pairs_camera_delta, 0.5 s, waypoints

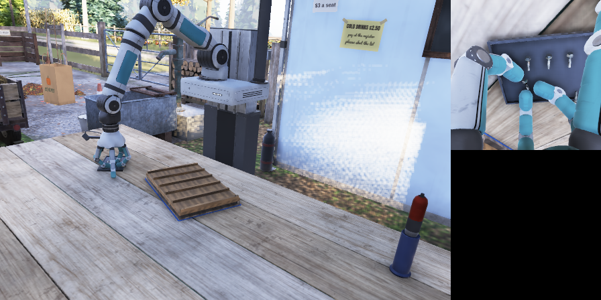R -444 65 1284, -6 94 35, 80 -16 57, 22, tips 0 -18 133, 108 -35 133, 11 15 133, -12 17 133, -110 -36 132. Base. Camera 1293, 5 -94 -34

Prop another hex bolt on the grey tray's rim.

position x=+0 y=-4 z=-1 rotation rx=-0.1 ry=+0.1 rz=+0.0 grip=-1 thumb thumb_x=+0 thumb_y=+0 thumb_z=+0 index index_x=+4 index_y=-1 index_z=-4 middle middle_x=+1 middle_y=+1 middle_z=+0 ring ring_x=+1 ring_y=-2 ring_z=+0 little little_x=-4 little_y=-1 little_z=-4 | base forward=+0 left=+0 turn_left=+0.0
